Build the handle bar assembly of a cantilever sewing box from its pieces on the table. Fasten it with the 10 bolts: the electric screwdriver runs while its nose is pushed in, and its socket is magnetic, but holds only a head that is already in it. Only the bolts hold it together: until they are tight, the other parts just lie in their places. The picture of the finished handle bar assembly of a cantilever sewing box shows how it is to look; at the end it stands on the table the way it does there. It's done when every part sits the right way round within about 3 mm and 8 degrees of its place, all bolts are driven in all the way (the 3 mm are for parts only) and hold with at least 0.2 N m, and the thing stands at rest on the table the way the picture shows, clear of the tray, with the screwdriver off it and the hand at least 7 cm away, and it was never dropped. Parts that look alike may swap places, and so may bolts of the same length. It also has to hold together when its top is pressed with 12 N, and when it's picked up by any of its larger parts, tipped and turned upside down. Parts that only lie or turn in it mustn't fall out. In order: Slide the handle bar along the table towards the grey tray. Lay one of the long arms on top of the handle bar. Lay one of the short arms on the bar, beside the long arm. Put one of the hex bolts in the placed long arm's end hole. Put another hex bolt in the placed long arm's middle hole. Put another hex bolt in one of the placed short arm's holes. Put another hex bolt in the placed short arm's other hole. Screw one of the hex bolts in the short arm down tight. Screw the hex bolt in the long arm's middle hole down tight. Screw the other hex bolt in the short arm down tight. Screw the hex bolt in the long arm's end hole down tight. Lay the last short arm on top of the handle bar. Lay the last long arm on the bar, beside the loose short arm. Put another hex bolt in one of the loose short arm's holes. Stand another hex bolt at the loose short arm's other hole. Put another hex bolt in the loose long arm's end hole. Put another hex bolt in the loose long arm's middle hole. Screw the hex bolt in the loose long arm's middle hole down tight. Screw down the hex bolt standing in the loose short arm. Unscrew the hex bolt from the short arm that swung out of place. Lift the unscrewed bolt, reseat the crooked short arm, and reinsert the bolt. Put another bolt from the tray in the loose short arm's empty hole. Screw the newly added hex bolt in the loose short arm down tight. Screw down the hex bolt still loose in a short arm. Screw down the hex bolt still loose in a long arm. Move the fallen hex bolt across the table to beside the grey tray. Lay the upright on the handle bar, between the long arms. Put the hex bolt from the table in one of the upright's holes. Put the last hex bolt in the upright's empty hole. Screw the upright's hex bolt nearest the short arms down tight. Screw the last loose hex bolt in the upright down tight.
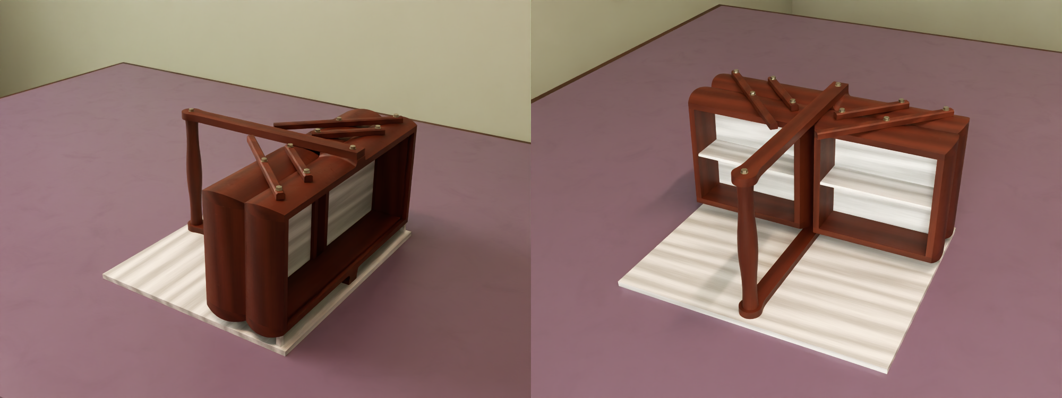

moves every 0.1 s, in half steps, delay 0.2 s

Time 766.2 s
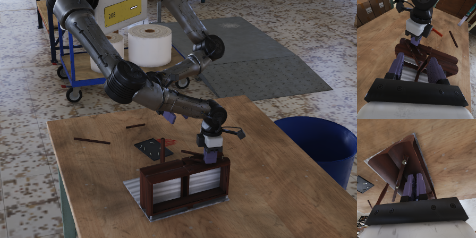C527 R535749654500600496524496403006e468664630 L510722686562538431426499433054e537692778

hold
hold
hold
hold
